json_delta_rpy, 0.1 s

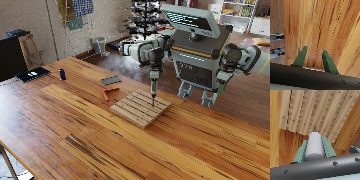R 485 -85 182, -1 1 -100, -88 -48 0, 37. L 432 279 267, -1 0 -100, 100 -4 -1, 41. Base. Camera 1400 457 818, -68 -51 -53, -60 80 1

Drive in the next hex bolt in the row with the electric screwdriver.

{"right": {"position": {"x": 0.1, "y": 0.0, "z": -0.6}, "grip": 0.25}}
